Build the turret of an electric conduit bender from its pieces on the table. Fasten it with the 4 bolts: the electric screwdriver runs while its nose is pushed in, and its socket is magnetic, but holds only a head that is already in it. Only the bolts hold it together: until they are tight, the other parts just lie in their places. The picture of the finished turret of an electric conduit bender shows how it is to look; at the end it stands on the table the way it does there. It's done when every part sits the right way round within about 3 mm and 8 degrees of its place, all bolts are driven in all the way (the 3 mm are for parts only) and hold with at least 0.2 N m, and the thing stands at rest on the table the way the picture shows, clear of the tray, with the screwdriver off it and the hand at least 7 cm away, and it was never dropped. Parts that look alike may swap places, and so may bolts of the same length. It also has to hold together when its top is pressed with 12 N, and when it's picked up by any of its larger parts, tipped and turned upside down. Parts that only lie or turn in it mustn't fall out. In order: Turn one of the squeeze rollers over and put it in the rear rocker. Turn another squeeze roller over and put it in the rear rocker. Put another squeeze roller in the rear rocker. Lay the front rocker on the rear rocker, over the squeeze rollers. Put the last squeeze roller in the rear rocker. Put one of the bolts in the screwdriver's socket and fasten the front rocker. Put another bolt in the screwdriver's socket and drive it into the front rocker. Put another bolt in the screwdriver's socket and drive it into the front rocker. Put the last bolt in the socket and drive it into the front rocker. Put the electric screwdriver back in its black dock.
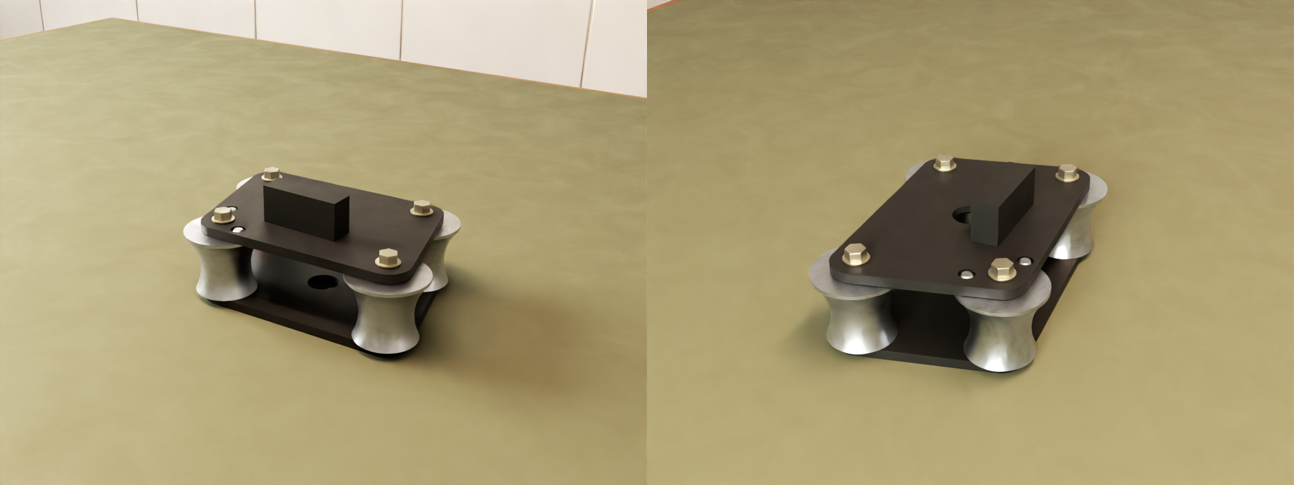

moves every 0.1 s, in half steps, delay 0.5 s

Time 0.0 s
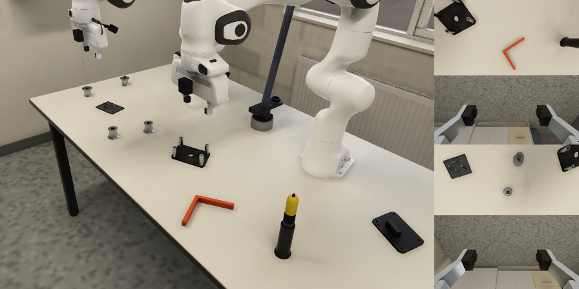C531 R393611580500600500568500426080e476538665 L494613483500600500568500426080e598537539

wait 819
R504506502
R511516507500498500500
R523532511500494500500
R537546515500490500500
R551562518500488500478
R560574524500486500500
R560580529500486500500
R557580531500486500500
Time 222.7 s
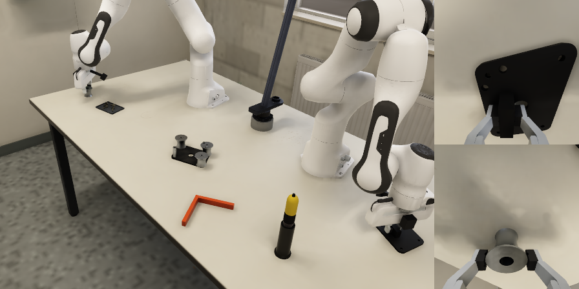C531 R345694683500600500496500400049e428563674 L647699460500600500597500523016e617551500

R502492499
R503482498
R513464487500494500500
R525450475500490500500
R538444455500484500500
R555448440500478500500
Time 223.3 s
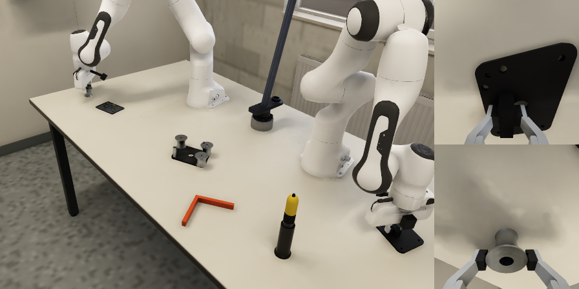C531 R345694683500600500496500400049e428563674 L647699460500600500597500523016e617551500

R566460429500474500500
R574470426499474498500
R577476422501474497500
R573476420500474500500
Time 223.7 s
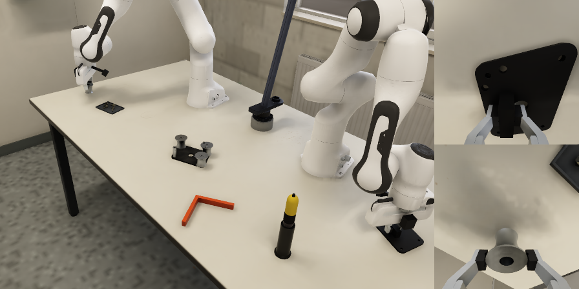C531 R350685678500600499503499400049e436556673 L647699460500600499597500523016e617551500

R571476417499472498500
R570476419499472498500
R570478419501474497500
R571480421500474500500
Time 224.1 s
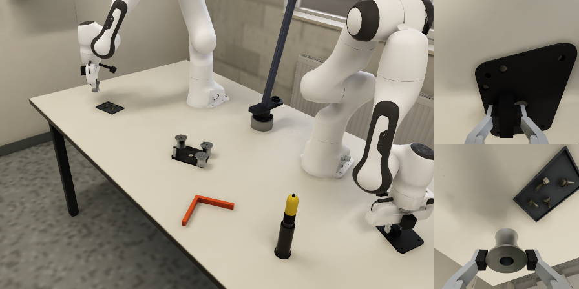C531 R365679662500600499522499402049e448547671 L647699460500600500597500523016e617551500

R574482422500474500500
R578484421499474498500
R580488420499474498500
R579492419500472500500
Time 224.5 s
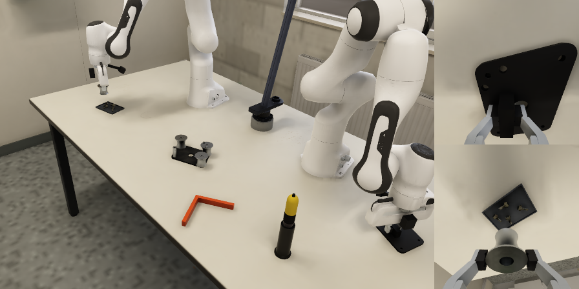C531 R380674646500600499541500409049e459542669 L647699460500600500597500523016e617551500

R576492421500472500500
R574490422499474498500
R572490423499474498500
R572490418500472500500
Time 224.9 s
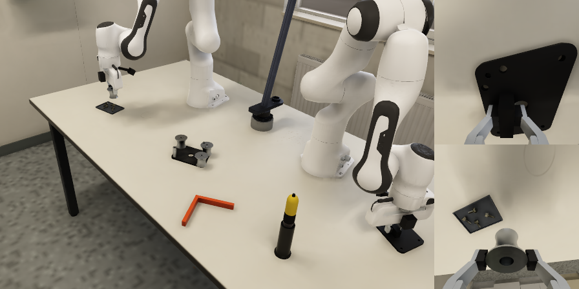C531 R396671629500600499557499418049e469539668 L647699460500600500597500523016e617551500

R573494420500474500500
R575494419499474498500
R573496420499474498500
R573498420499474498500
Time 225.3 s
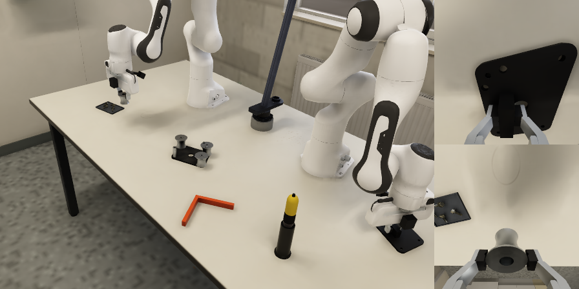C531 R412669613500600499572500431049e476538666 L647699460500600500597500524016e617551500

R576498421499474498500
R579496419500472500500
R581496418500472500500
R579500419499474498500
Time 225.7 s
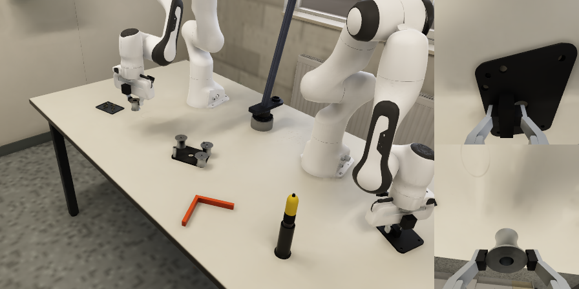C531 R428668596500600500584500446049e479538663 L647699460500600500597500523016e617551500

R576502421499474498500
R571506421499474498500
R568512423498474501500
R567518426498474501500
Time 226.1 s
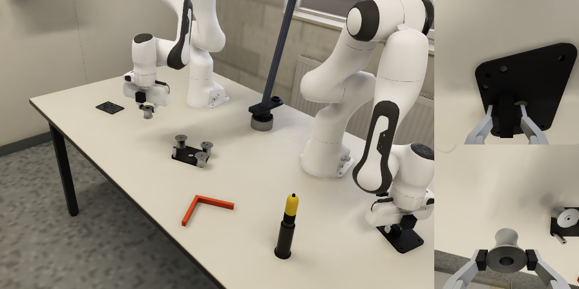C531 R444668579500600500593500464049e479539658 L647699460500600500597500523016e617551500

R560524437497476499500
R547530450499482498500
R528528469499488498500
R513524483
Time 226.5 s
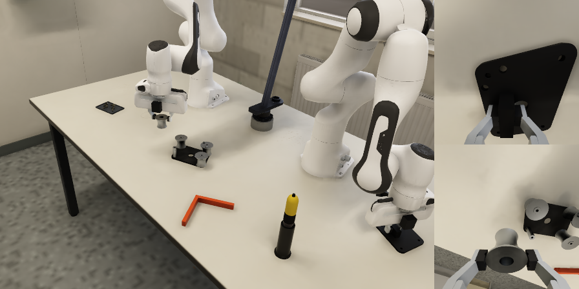C531 R459670563500600500598500482049e476542649 L647699460500600500597500523016e617551500

R503514493
R502506499500500500500
hold
hold
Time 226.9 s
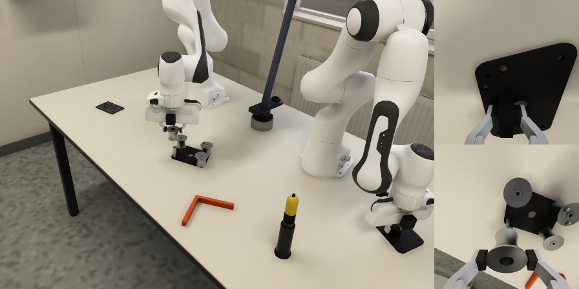C531 R470676552500600500600500496049e472548640 L647699460500600500597500523016e617551500

hold
hold
hold
hold
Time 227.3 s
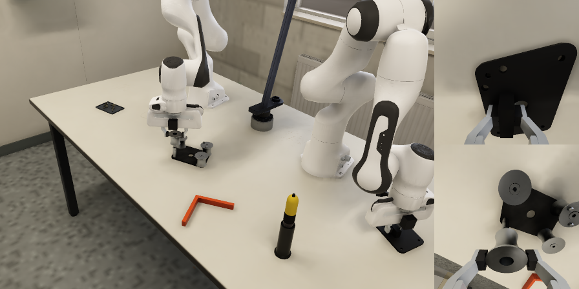C531 R470678551500600500600500497049e471549638 L647699460500600500597500523016e617551500

hold
hold
hold
hold
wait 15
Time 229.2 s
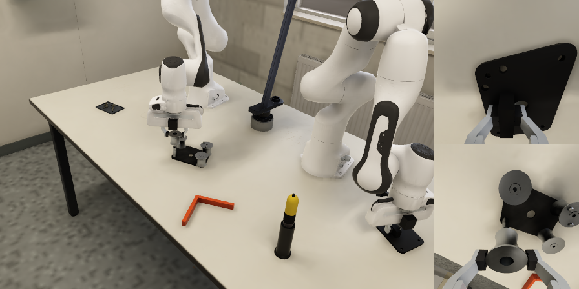C531 R470678551500600500600500497049e471549638 L647699460500600500597500523016e617551500

hold
hold
hold
hold
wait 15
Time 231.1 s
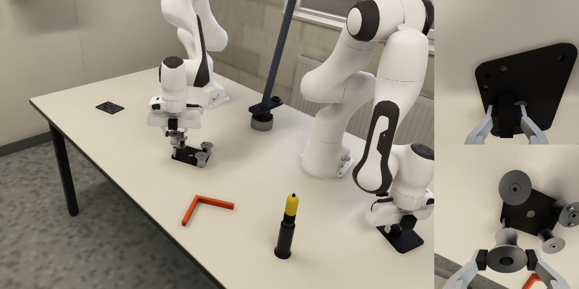C531 R470678551500600500600500497049e471549638 L647699460500600500597500523016e617551500

hold
hold
hold
hold
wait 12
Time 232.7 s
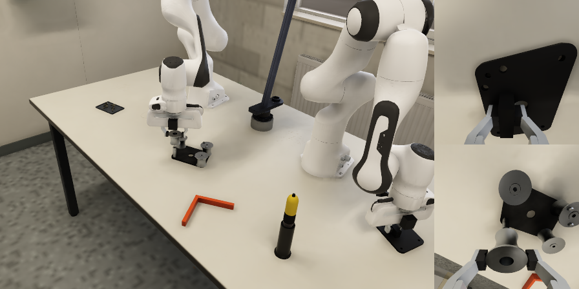C531 R470678551500600500600500497049e471549638 L647699460500600500597500523016e617551500

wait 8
R500500500
R498506501
R497514499
R498520501
R500522500
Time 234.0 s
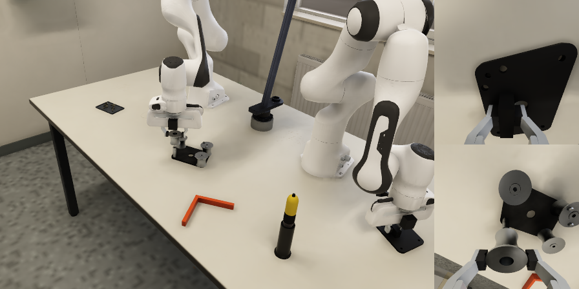C531 R470678551500600500600500497049e471549638 L647699460500600500597500523016e617551500

R500522500
R500522500
R500522500
R500520500
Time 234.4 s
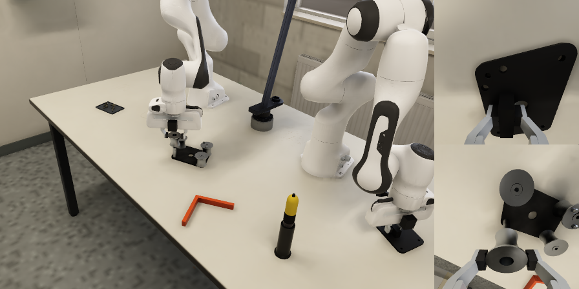C531 R470680551500600500600500497049e470550636 L647699460500600500597500523016e617551500

R500518500
R500514500
R500508500
R500504500
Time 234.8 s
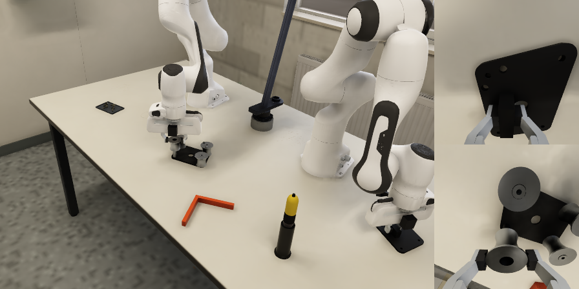C531 R470685551500600500600500497049e469553633 L647699460500600500597500523016e617551500

hold
hold
hold
hold
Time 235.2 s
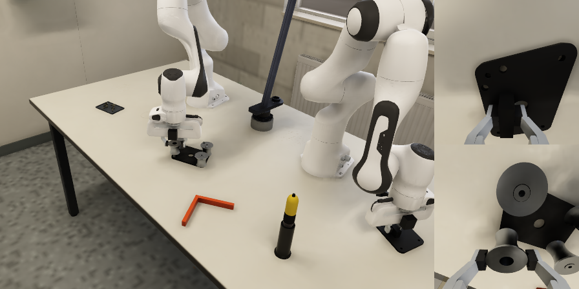C531 R470689551500600500600500497049e468554631 L647699460500600500597500523016e617551500

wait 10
R500500500
R500502500
R500506500
R500510500
R500512500
R500514500
R500512500
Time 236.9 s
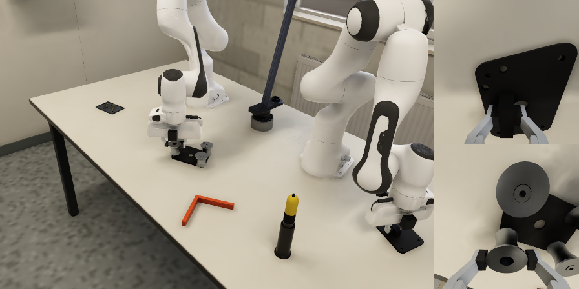C531 R470689551500600500600500497049e468555630 L647699460500600500597500523016e617551500

R500508500
hold
R500500500 L500498500
hold
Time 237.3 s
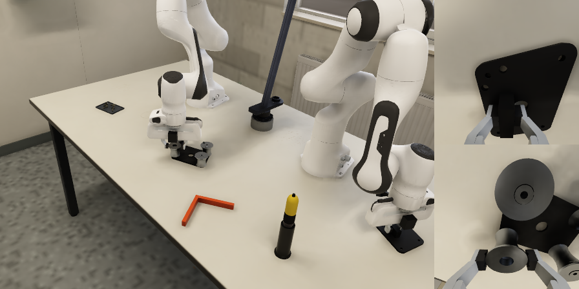C531 R470691551500600500600500497049e467556629 L647699460500600500597500523016e617551500

hold
hold
hold
hold
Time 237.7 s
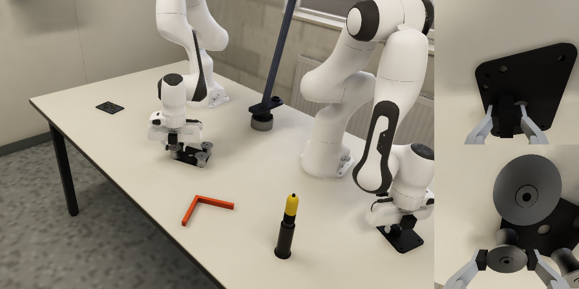C531 R470693551500600500600500497049e467557628 L647699460500600500597500523016e617551500

hold
hold
hold
hold
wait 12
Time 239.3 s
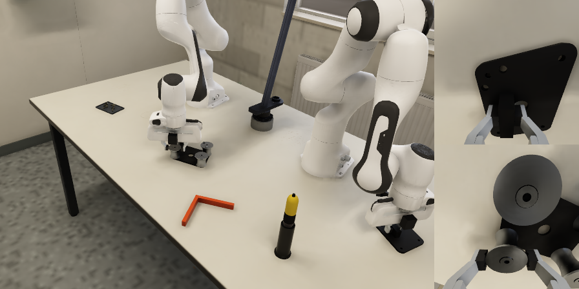C531 R470693551500600500600500497049e467557628 L647699460500600500597500523016e617551500

hold
hold
hold
hold
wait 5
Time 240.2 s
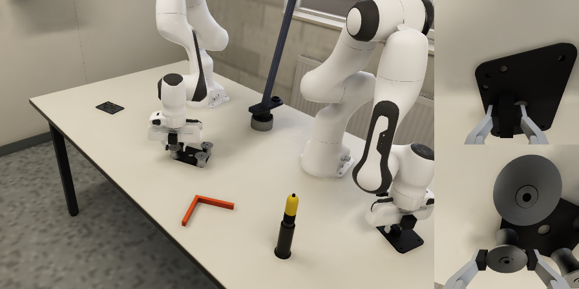C531 R470693551500600500600500497049e467557628 L647699460500600500597500524016e617551500

hold
hold
hold
hold
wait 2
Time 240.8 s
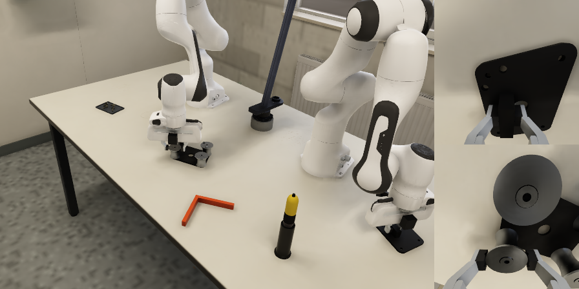C531 R470693551500600500600500497049e467557628 L647699460500600500597500523016e617551500

hold
hold
hold
hold
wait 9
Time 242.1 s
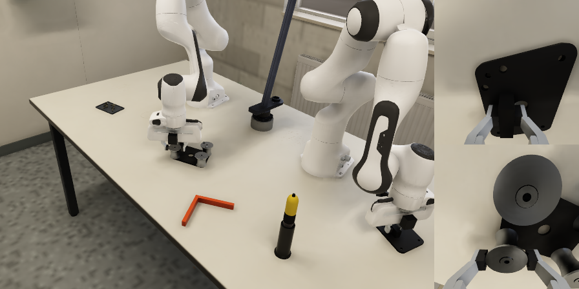C531 R470693551500600500600500497049e467557628 L647699460500600500597500523016e617551500

hold
hold
hold
hold
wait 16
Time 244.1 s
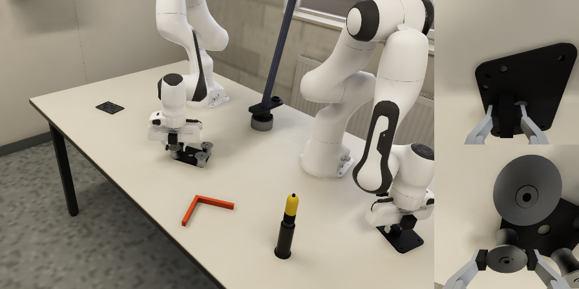C531 R470693551500600500600500497049e467557628 L647699460500600500597500523016e617551500

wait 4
R500502500500500500515
R500502500500500500511
hold
hold
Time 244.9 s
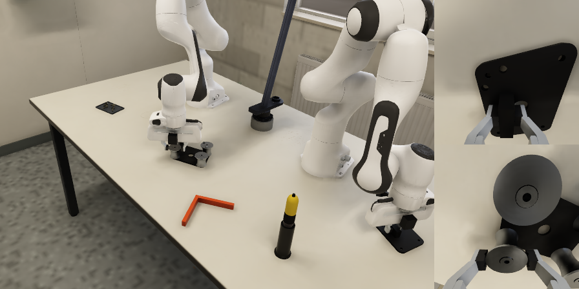C531 R470693551500600500600500497049e467557628 L647699460500600500597500523016e617551500

hold
R500492500 L500490500
R498480501 L500480500500502500500
R491462508 L499456498499506498500
R479450520 L493428497499512498500
R465448535 L481412495499518498500
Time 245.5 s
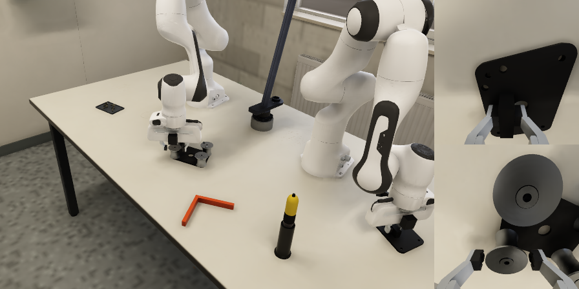C531 R470693551500600500600500497060e467557628 L647699460500600500597500523016e617551500

R458454547 L467412497500522500500
R447464556500500500460 L452418494500526500500
R437472565500500500460 L440418490500528500500
R427480573502500499460 L427418488500530500500
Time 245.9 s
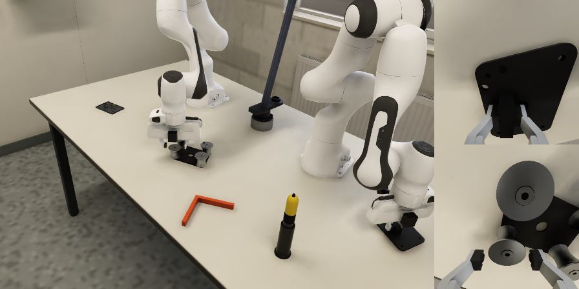C531 R469688553500600500600500497060e468552633 L646694460500600500598500520016e614545508

R424486579503500501472 L419420486500532500500
R425492584503498501500 L409430490498532501500
R427496587501494502500 L403440494500532500500
R429498586500488500500 L401448500500532500500
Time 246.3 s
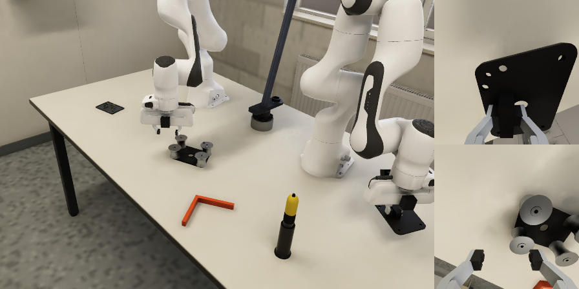C531 R459679563500600499600500497049e470545645 L638677459500600500600500504016e620538533

R429500583500480500500 L398452499500532500500
R427502584501472502500 L395456506498530501500
R427502587503468501500 L391462513500530500500
R427502587503464501500 L390466520500532500500
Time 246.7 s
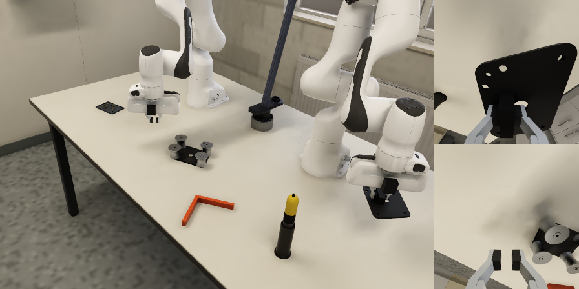C531 R444676579501600500600499499014e473541654 L621662457500600500598500482016e624538549

R426500585501464502500 L393470524501532502500
R427502587501464502500 L396472529499532503500
R428506589501464502500 L399474534498532501500
R429510591501464502500 L399476538500532500500
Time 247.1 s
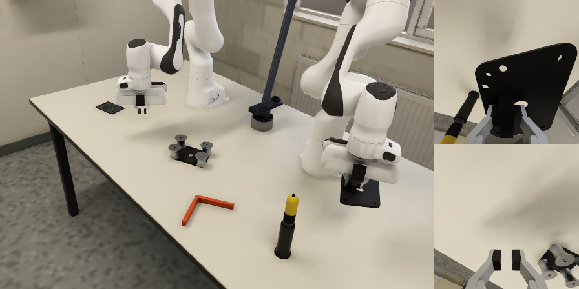C531 R429676597501600499599499516014e473540660 L600654458501600499592499460016e625538554

R428508589501464502500 L397478542500530500500
R427510584501464502500 L394478546500530500500
R431516582500466500500 L397478554500532500500
R436524584502466499500 L401482556501532502500
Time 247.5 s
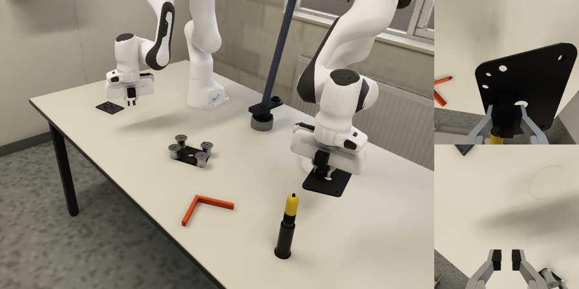C531 R413677615501600500591499542014e470540664 L578649464500600500580500440016e626539555

R440530586501464502500 L404486557499532503500
R449538578501466502500 L404488561501532502500
R458542566501474502500 L404488566500532500500
R471540544501482502500 L410490572500532500500
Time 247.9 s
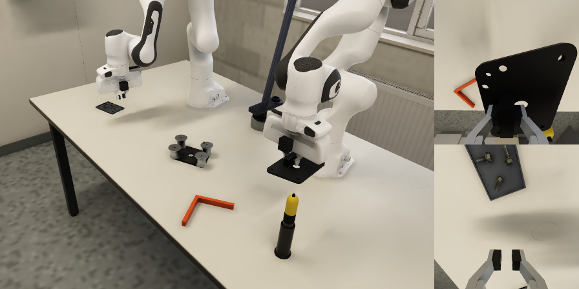C531 R399679633501600500576500565014e463541667 L557645473501600500565499424016e625538553

R482534525500490500500 L413492577499530503500
R492524510500494500500 L418494581499530503500
R498512504 L421494581500532500500
L423496585500532500500
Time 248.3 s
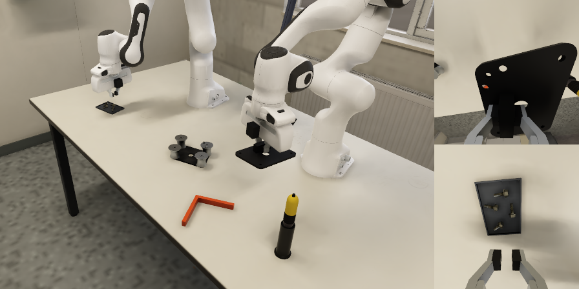C531 R387686650501600500557500582014e451546671 L537643486500600500546500411016e621537549

L425498588501532502500
L430506592501532502500
L434516595501532502500
L440522598501530502500
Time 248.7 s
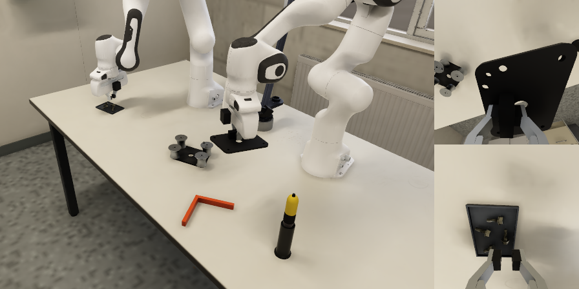C531 R384692655501600500550500586014e446549672 L520643501500600500526499403016e614536547

L448520598499530503500
L452520598499532503500
L456526597501532502500
L463536593501532502500
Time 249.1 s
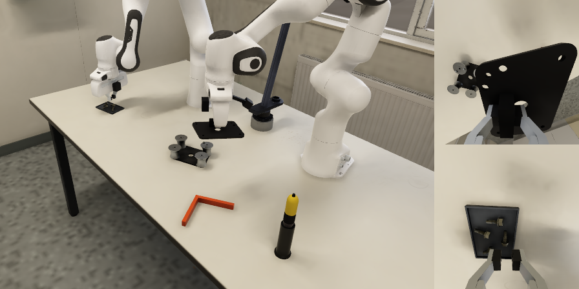C531 R384692655501600500551500586014e446549671 L506644519501600500503500400016e605536546

L471548586501530502500
L474556572501528502500
L478562556501524502500
L483556537501518502500
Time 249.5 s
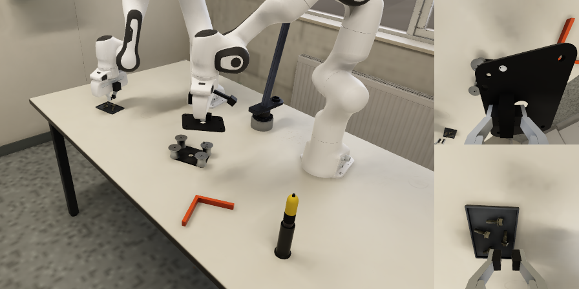C531 R384692655501600500551500586014e446549671 L495650539500600500481500402016e595538546

L490542522501510502500
L495522510501504502500
hold
hold
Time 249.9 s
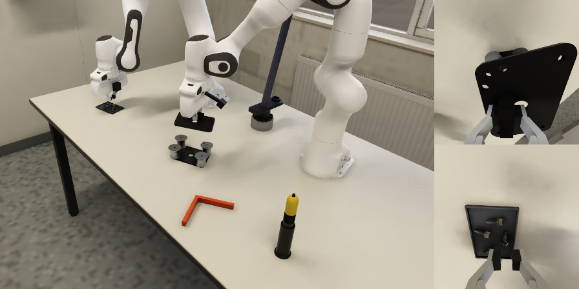C531 R384692655501600500551500586014e446549671 L490661555500600500461500408016e583541546

hold
hold
hold
hold
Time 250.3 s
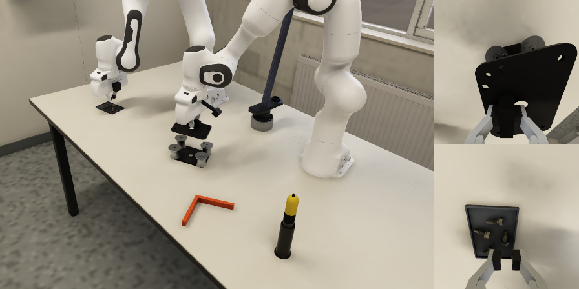C531 R384692655501600500551500586014e446549671 L488669559500600500454500411016e577544546

L500496500498500501500
hold
hold
hold
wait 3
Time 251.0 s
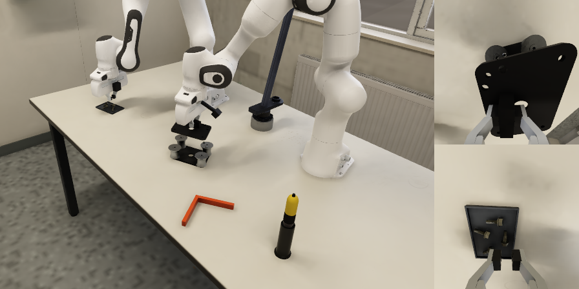C531 R384692655501600500551500586014e446549671 L488669559499600500455500411016e577543546

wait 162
R498502501 L498500501
R497506499500502500500 L498508501
R496512500500504500500 L498524501
R496518500500506500500 L500540500497502499500
R496522500500506500500 L500550500
R497522499 L498552501
R497520499 L498544501
R498516501 L498532501
